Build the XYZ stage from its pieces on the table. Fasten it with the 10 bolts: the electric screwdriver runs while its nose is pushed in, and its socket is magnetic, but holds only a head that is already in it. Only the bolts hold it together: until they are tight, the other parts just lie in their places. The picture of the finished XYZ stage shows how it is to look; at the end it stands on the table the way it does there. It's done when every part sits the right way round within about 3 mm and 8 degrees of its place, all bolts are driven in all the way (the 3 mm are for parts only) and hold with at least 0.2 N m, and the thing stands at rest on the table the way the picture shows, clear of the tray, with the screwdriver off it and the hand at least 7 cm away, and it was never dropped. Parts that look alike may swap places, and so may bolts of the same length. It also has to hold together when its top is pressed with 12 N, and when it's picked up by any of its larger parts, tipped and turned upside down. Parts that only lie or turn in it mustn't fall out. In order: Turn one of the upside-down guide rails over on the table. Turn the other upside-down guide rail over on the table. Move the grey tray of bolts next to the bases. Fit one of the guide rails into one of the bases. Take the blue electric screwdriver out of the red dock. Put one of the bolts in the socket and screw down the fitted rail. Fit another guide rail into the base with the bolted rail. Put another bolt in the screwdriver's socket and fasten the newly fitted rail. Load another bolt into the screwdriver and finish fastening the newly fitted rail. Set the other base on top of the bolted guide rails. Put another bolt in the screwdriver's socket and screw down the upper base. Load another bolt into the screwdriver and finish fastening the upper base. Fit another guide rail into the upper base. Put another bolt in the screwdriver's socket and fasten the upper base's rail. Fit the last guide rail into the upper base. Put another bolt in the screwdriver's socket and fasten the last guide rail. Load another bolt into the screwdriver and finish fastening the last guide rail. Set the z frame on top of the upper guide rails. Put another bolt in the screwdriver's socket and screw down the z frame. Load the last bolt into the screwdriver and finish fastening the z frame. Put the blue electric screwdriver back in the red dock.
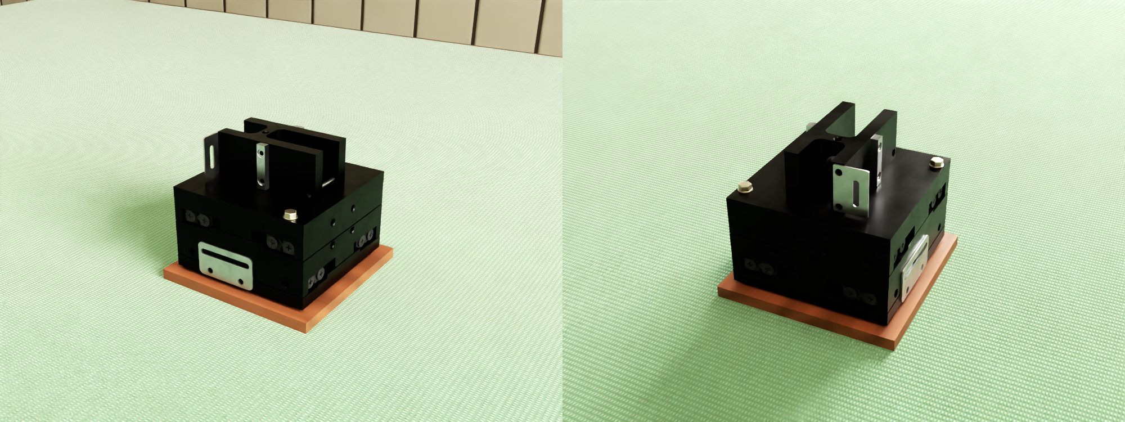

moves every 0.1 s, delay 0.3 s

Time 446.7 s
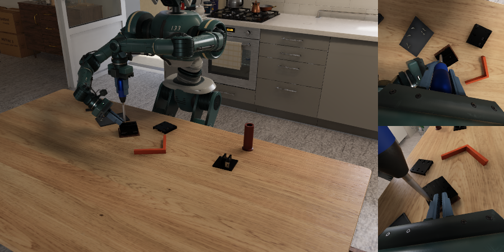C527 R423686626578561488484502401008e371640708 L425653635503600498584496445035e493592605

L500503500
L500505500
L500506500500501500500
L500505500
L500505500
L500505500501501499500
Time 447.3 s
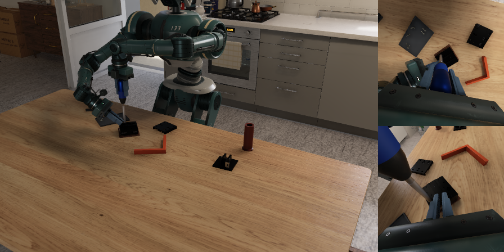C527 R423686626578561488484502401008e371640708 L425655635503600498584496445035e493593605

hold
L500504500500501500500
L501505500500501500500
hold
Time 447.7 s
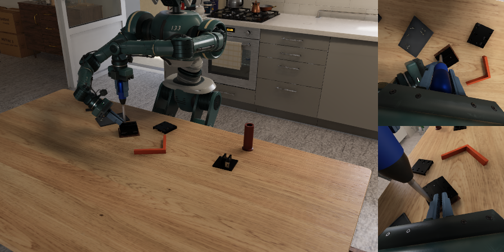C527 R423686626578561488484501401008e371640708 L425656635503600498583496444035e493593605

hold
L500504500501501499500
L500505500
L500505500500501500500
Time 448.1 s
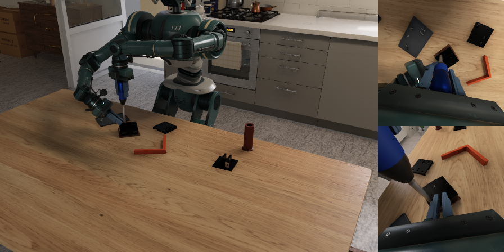C527 R423686626578561488484501401008e371640708 L425656635503600497582496443035e493594605

L501505501500501500500
hold
hold
L500505500501501499500
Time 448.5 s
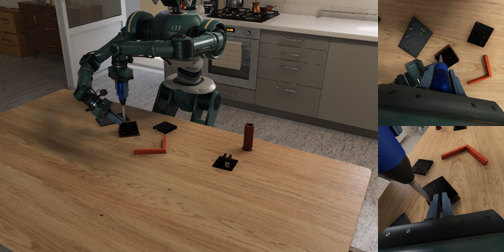C527 R423686626578561488484501401008e371640708 L425656635503600497582496442035e492594605

hold
L500505500501501500500
hold
L501505500501501500500
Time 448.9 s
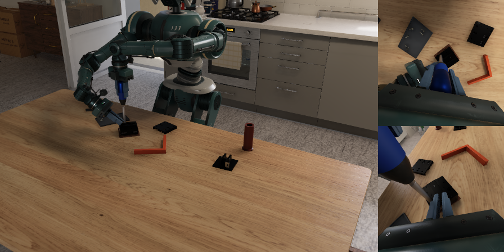C527 R423686626578561488484501401008e371640708 L425657635503600497581496441035e492594605

hold
hold
L500505500500501499500
hold
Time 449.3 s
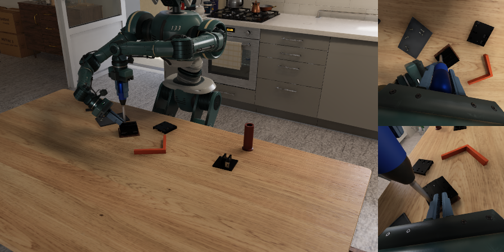C527 R423686626578561488484501401008e371640708 L425657635502600497580497441035e493594604

hold
L501505500501501500500
hold
hold
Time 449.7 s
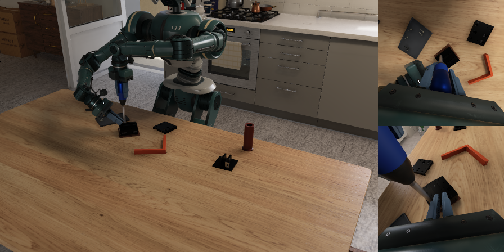C527 R423686626578561488484501401008e371640708 L425657635503600497580496440035e492594605

L500505500500501499500
L500506500
hold
L501505500501501500500
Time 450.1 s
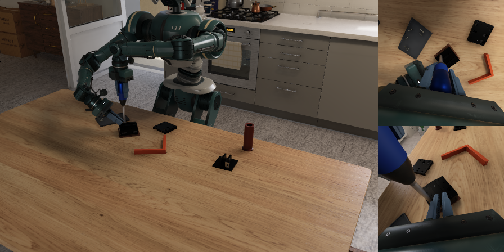C527 R423686626578561488484501401008e371640708 L425657635503600497579496439035e492594605

hold
L501505500500501500500
hold
L500505500
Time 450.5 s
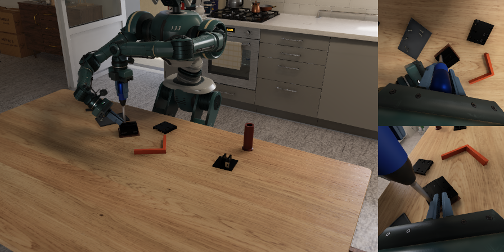C527 R423686626578561488484501401008e371640708 L425657635503600498578496438035e492594605

L500506500501501499500
hold
hold
L501505500500501500500
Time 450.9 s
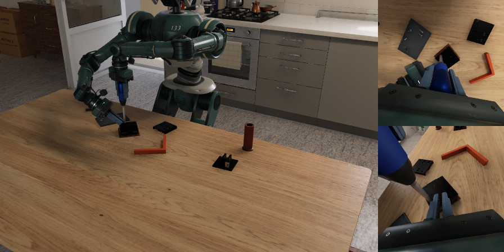C527 R423686626578561488484501401008e371640708 L425657635502600497578496438035e493594604

hold
L500505500
L500505500
L500505500500501500500
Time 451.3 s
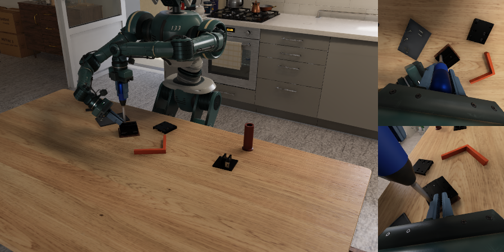C527 R423686626578561488484501401008e371640708 L425657635502600497577496436035e493594604

hold
L500506500501501500500
R500500500 L500500500500500500500
hold
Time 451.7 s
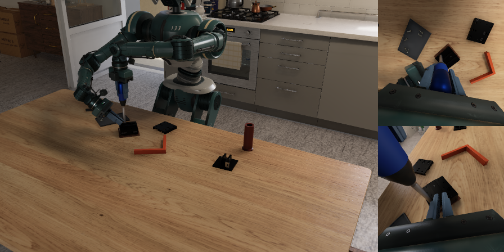C527 R423686626578561488484501401008e371640708 L425658635502600497577496436035e492594605

hold
hold
hold
L500502499
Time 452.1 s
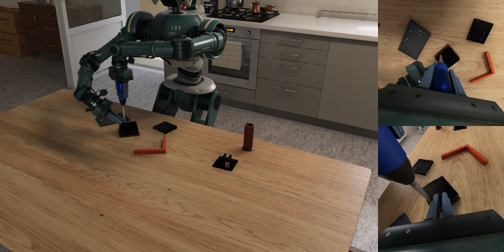C527 R423686626578562488484502401008e371640708 L425657635503600497577496436035e492594605

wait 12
R499501500 L500502500
R499502500
R500502499 L500500500500498500500
R500503500 L500498499500495500500
R500503500 L500493500500493500500
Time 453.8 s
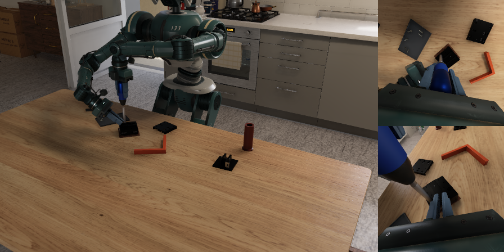C527 R423686626578562488484502401008e371640708 L425657635503600497577496436035e493594604

L502486499500493501500
R500502501 L508478495500495500500
R500499501 L514475490500496500500
R500493501 L520476486501493501500
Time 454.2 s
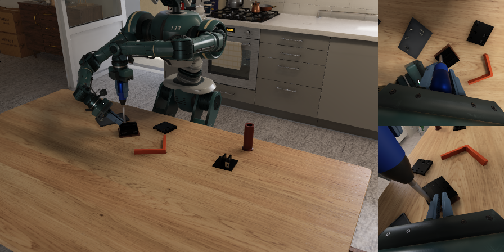C527 R422686625578561488484502401008e371640708 L425655635503600498582497442035e493593604

R500485501 L523479484503487503500
R500477503502501501500 L519483486506476505500
R499474509505503504500 L512487489508466506500
R495484521513508510500 L507489491510460506500
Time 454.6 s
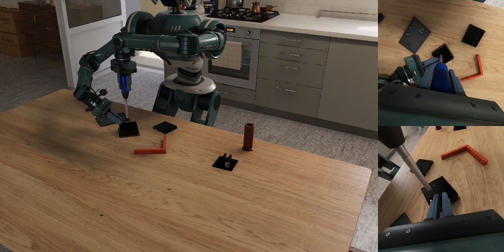C527 R422684626578562488484502401008e370639709 L432646631501600499587498450035e504589601

R492497532520514515500 L505489492511459506500e528499494
R490507541524519519500 L505489493513458504500
R489512547525522523500 L506489494515458503500
R488514549524525525500 L506489494517459503500
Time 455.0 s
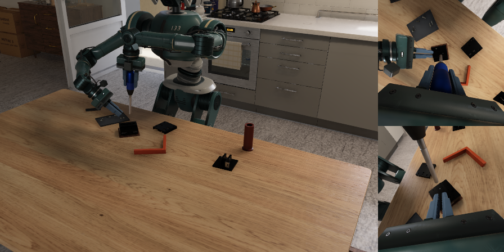C527 R421677630573568490478509403008e366634712 L436641627492599508599509491035e513589598

R488513548522526525500 L506488493518460502500
R489515544518525523500 L506488492519461501500e526500500
R490518538514522521500 L505489493518464500500
R493521525509515514500 L504492495514473499500
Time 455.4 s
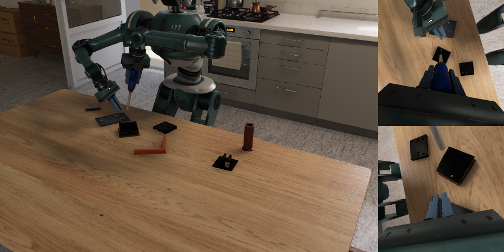C527 R415682652541591500439528426008e360623721 L439636624476595521581508558035e528590596

R496523513504508507500 L502495497509483499500
R499520505502503503500 L501498498505492500500
R500514501 L500499500
hold
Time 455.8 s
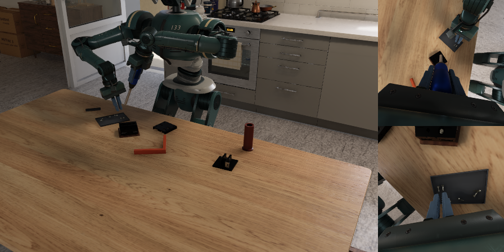C527 R411690666518598508415520450008e360624723 L440632622464589529546490588035e535590596

R500502500 L500499500
hold
hold
hold
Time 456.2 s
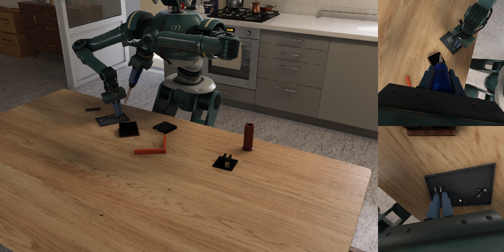C527 R411695667516598509414519452008e360625722 L440631621463588530543488590035e536590596

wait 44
R501501499
R502502497
R503503496
R503503496
R502504497
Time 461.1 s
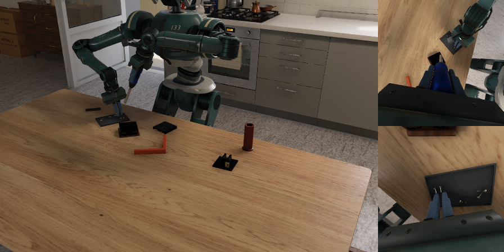C527 R411695666516598509414519452008e360625722 L440631621463588530543488590035e536590596

R501505498
R500505499
R500504500
R500503500
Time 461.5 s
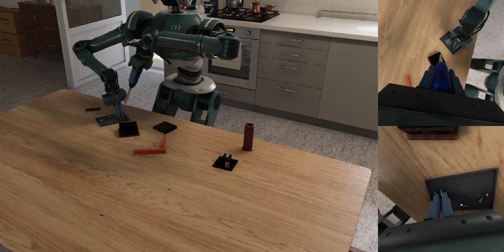C527 R412697665516598509414519452008e361627720 L440631621463588530543488590035e536590596

R500502500
R500500500
hold
hold
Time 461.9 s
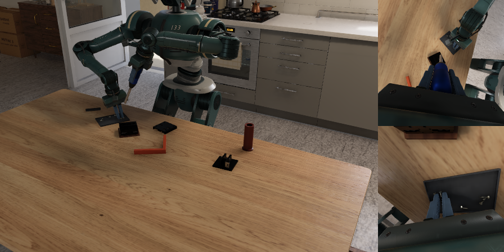C527 R412698665516598509414519452008e362627720 L440631621463588530543488590035e536590596

hold
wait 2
R500500500500500500503
R500500500500500500503
R500500500500500500503
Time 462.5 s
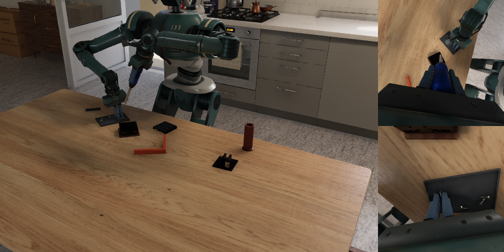C527 R412698665516598509414519452008e362627720 L440631621463588530543488590035e536590596

R500500499500500500496
hold
hold
hold
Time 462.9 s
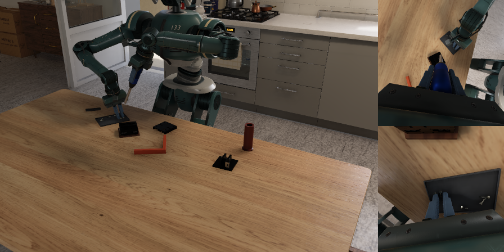C527 R412698665516598509414519452010e362627720 L440631621463588530543488590035e536590596

R499500500
R497500499
R496500498498500503500
R498501499496500506500
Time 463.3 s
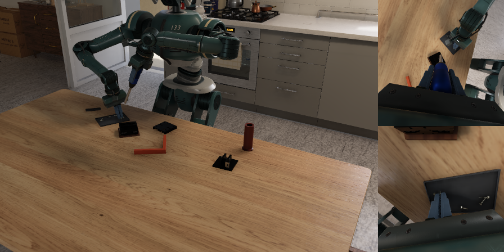C527 R412698665516598509414519452003e362627720 L440631621463588530543488590035e536590596

R500501500495500509500
R500501500494500511500
R499500500495500508500
R499500500
